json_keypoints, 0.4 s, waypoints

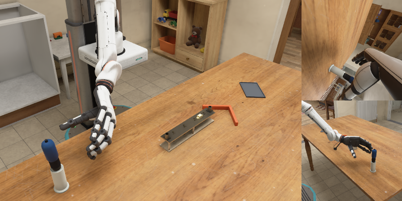R 614 -543 127, 0 -94 -34, 99 4 -11, 136, tips 22 -16 175, 30 147 177, 5 149 178, -18 150 173, -39 145 147. Base. Camera 1249 -845 717, -59 59 -55, 70 72 1
{"arm": {"points": [613.5, -430.4, 168.2, 536.0, -546.3, 135.4, 691.3, -540.1, 118.9], "thumb": [21.7, -15.9, 175.2], "index": [29.5, 147.4, 177.3], "middle": [5.5, 149.1, 177.8], "ring": [-17.7, 149.9, 172.7], "little": [-39.2, 145.3, 146.8]}, "base": [0.0, 0.0, 0.000]}

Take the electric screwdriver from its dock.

{"arm": {"points": [615.3, -483.4, 144.1, 537.9, -603.7, 137.5, 692.3, -600.1, 113.3], "thumb": [22.0, -15.4, 175.0], "index": [29.6, 149.1, 176.7], "middle": [5.5, 149.3, 177.7], "ring": [-17.3, 150.3, 172.6], "little": [-39.1, 146.4, 146.0]}}
